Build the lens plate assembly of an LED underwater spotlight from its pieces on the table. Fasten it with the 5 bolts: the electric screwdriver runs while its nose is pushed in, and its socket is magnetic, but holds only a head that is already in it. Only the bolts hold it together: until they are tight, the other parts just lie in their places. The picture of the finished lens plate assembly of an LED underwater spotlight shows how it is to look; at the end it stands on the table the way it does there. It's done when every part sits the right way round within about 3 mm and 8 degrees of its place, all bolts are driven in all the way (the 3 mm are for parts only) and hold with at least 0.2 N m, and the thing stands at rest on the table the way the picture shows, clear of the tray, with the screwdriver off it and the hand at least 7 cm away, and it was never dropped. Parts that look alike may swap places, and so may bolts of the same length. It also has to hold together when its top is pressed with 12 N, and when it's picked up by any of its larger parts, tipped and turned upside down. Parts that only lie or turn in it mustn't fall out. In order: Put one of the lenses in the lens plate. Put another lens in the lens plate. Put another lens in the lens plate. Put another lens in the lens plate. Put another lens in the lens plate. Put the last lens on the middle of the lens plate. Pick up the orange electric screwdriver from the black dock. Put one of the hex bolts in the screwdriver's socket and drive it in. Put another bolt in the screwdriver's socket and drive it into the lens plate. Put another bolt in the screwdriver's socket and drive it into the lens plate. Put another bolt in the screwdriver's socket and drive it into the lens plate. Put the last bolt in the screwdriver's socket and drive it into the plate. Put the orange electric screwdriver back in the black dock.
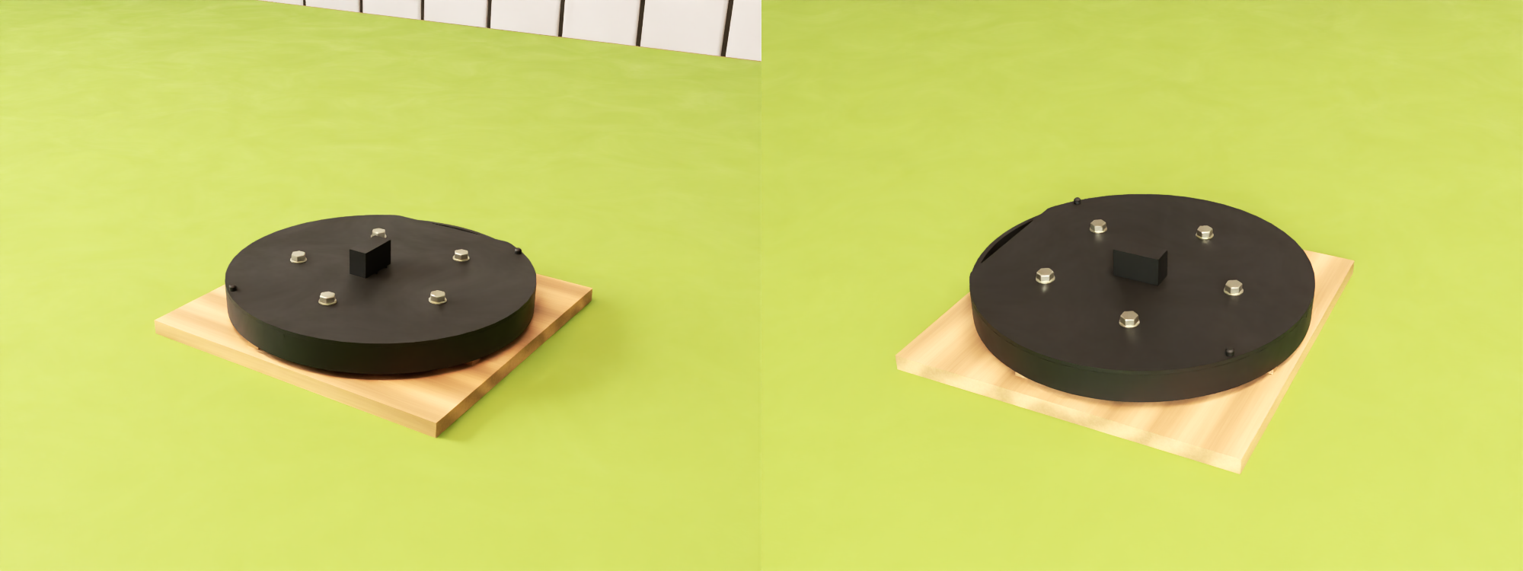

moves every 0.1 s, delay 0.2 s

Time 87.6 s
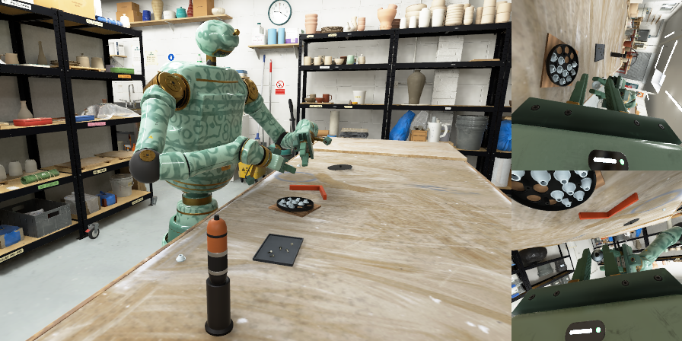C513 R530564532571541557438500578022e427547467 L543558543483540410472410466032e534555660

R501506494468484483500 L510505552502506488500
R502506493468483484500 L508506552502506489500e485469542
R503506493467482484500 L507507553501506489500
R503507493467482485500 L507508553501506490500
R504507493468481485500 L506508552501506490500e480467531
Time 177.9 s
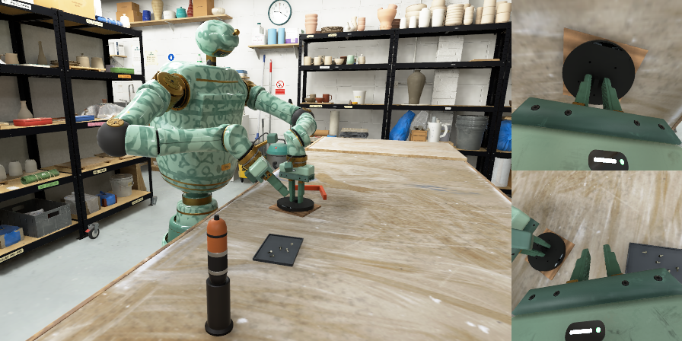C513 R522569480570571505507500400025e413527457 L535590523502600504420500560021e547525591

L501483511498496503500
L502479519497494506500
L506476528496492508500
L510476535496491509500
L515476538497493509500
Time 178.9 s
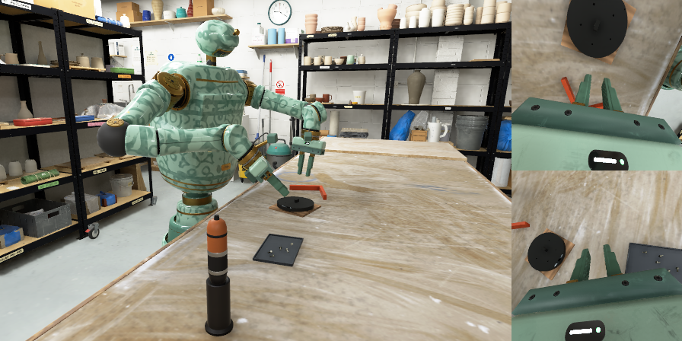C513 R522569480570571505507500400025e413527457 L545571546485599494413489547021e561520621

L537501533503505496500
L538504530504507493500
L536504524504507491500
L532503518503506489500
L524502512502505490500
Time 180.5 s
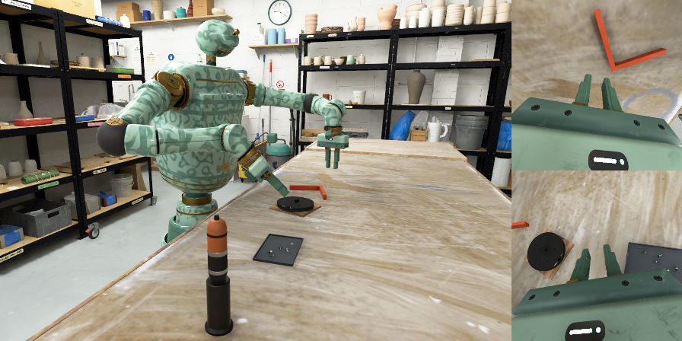C513 R521568478570571505507500400025e413527456 L574571568503600503420500560021e563510639

B501457493
B501450492
B501446491
B501442490
B501439490
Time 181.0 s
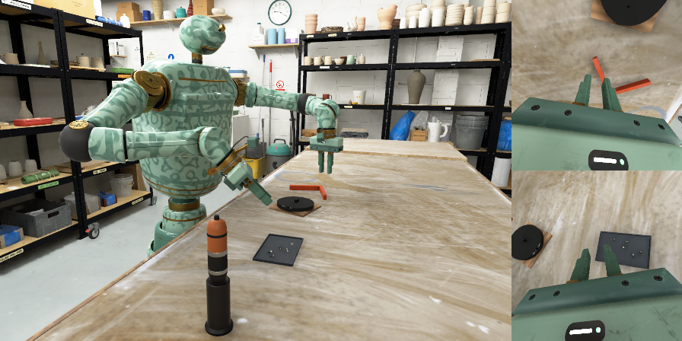C513 R507569457570571503504500400025e400527440 L562570546503600503422500562021e554510619

R499500499 B501440490
B501442490
B501445491
B501451492
B501458493
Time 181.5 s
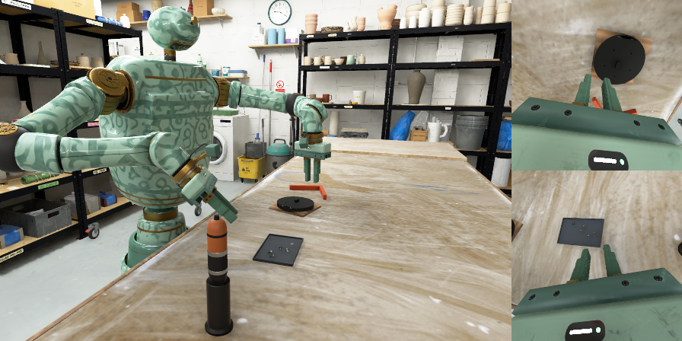C513 R486569428570571501500500400025e379527414 L545570514503600503424500565021e539510588

B501466494
B501476496
B500487498
B501494499
B503490498
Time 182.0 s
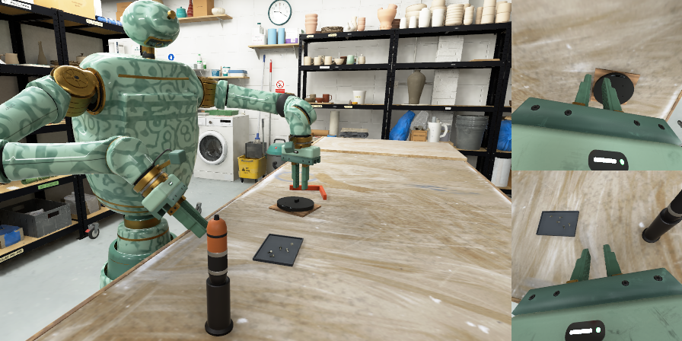C513 R473569411571571499498500400025e364527398 L534570496503600503425500567021e529510568

B507480497
B511469495
B514458493
B517450491
B519443490
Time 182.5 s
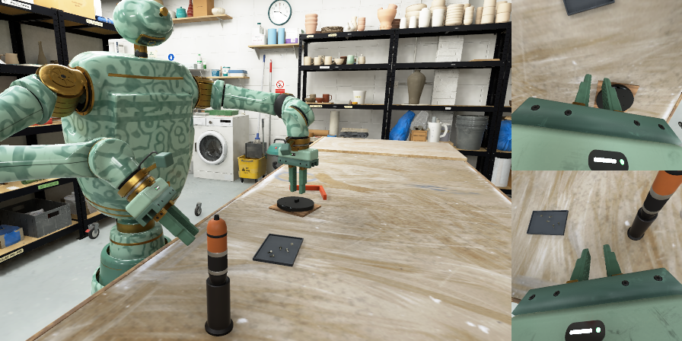C513 R469569399570571498497500400025e360527389 L530570484503600503426500567021e526510557

B520439490
B521437489
L499499500 B520438489
B519441490
B518448491
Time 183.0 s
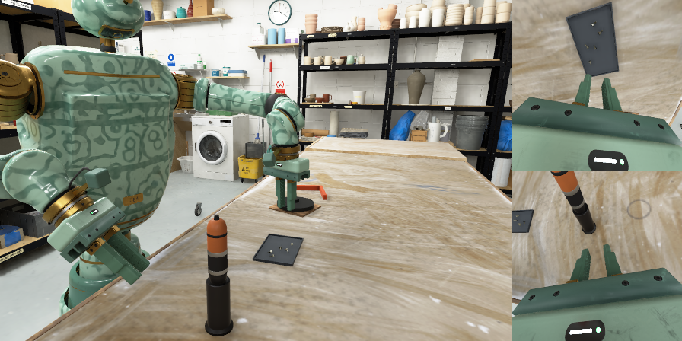C513 R453569366570571495493500400025e345527361 L518570448503600503429500570021e518510523

B516455492
B512464494
B508475496
B504486498
hold
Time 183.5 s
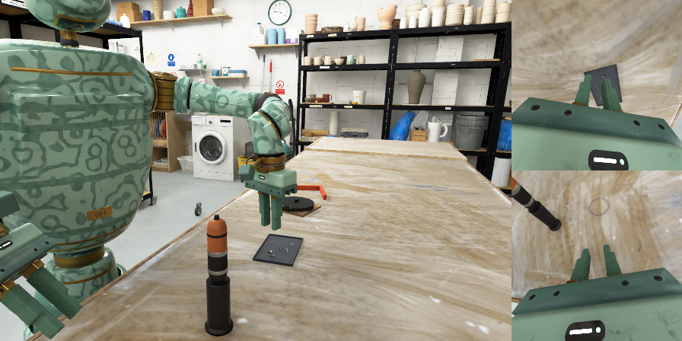C513 R441569340570571494491501400025e331527336 L508570420503600503431500572021e509510493

hold
hold
hold
hold
hold
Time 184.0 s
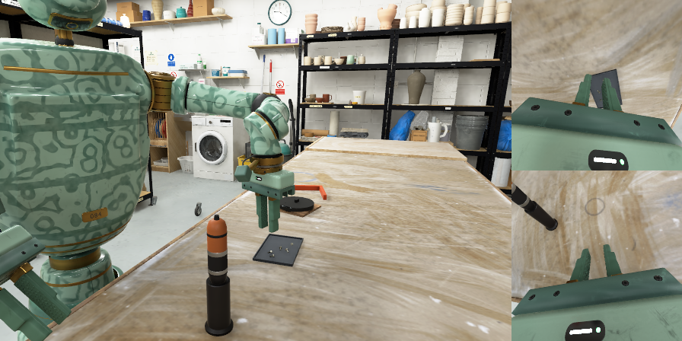C513 R440569338570571493490500400025e329527333 L507570418503600503431500572021e507510489

hold
hold
hold
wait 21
L499497499500501500500
L499492497500503500500
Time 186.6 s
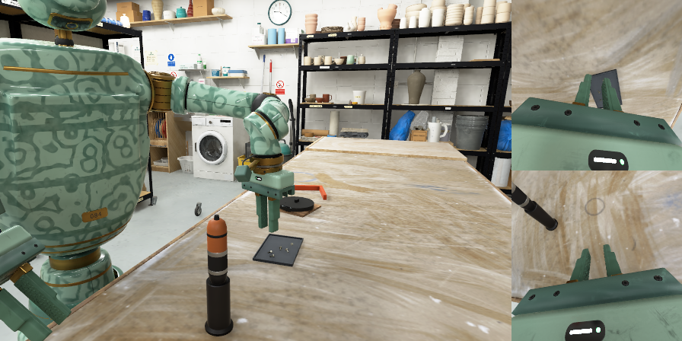C513 R440569338570571493490500400025e329527333 L507570418503600503431500572021e507510489

L497484492500508501500
L495476485500514502500
L493469476499520503534
L490465470499523503500
L488465465499524502500
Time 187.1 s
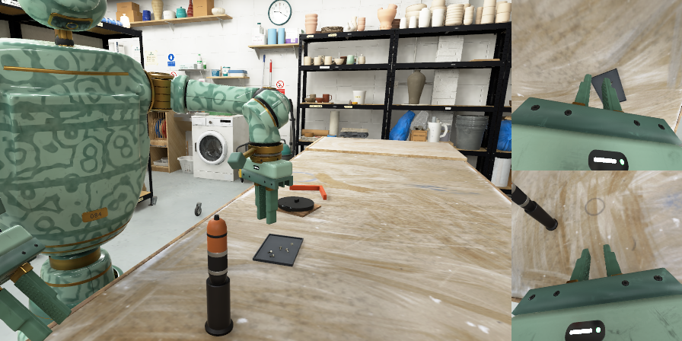C513 R440569338570571493490500400025e329527333 L506562413502600502443499582022e508506486

L487467462499524502500
L484469459499525502500
L483471458499525501500
L481475459499527500500
L479480461499530500500
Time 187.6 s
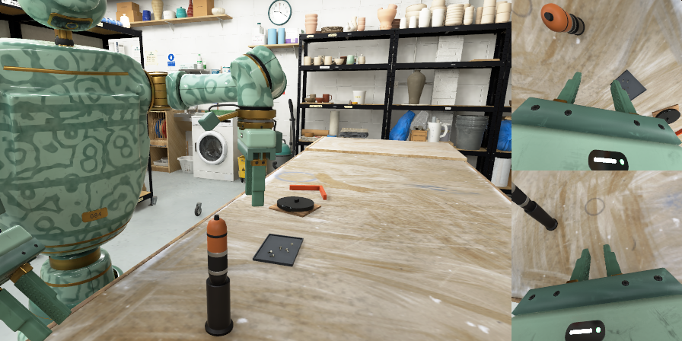C513 R440569338570571493490500400025e329527333 L498545393498600501485499599055e504494468

L480488465499529499500
L482497471498527499500
L487503479498521499500
L492505488499513499500
L496504495500506499500
